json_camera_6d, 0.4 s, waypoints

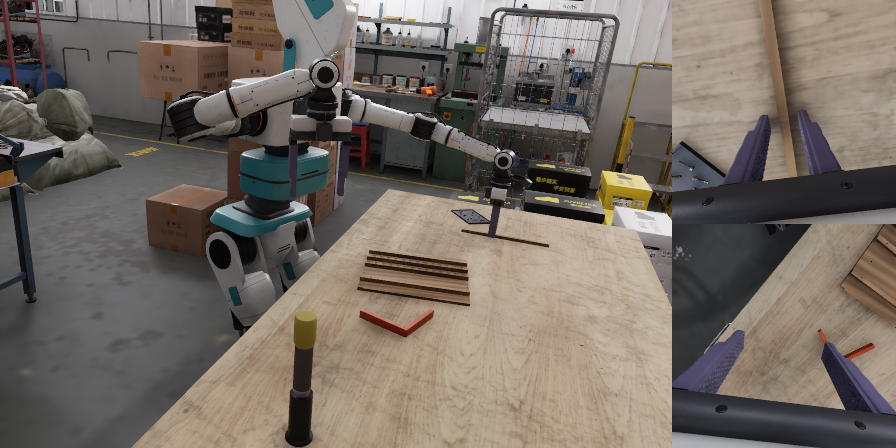R -44 -77 1268, -7 93 35, 97 -2 25, 100. L 545 28 1943, -7 94 35, -34 30 -89, 36. Base. Camera 678, 7 -94 -35
{"right": {"position": [-0.044, -0.077, 1.268], "rotation": [-0.239, -0.356, 0.903, 0.968, -0.020, 0.249], "gripper": 0.100}, "left": {"position": [0.545, 0.028, 1.943], "rotation": [0.939, 0.181, -0.292, -0.336, 0.305, -0.891], "gripper": 0.036}, "base": [0.000, 0.000, 0.000]}

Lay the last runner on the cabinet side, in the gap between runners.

{"right": {"position": [-0.044, -0.078, 1.268], "rotation": [-0.239, -0.356, 0.903, 0.968, -0.020, 0.249], "gripper": 0.100}, "left": {"position": [0.544, 0.029, 1.943], "rotation": [0.939, 0.181, -0.291, -0.335, 0.305, -0.891], "gripper": 0.000}, "base": [0.000, 0.000, 0.000]}
